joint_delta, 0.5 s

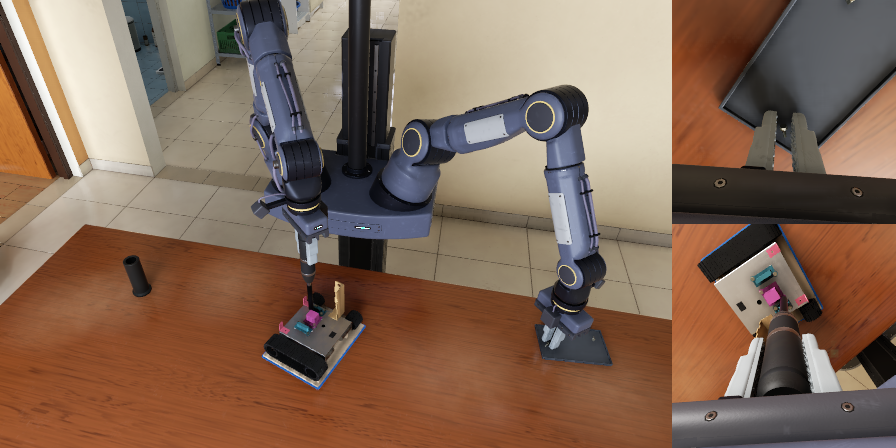R joints -47 38 -21 94 -5 59 76, 435 -6 242, 0 1 -100, -71 -71 0, 32. L joints 42 42 -10 91 -11 32 -91, 355 537 18, 0 0 -100, 78 63 0, 12. Torso joints 535. Base. Camera 1143 244 915, -76 -20 -62, -24 97 -1

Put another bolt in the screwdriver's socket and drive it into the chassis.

R501504501502501494500468 L500505500497500500501488 B500500500
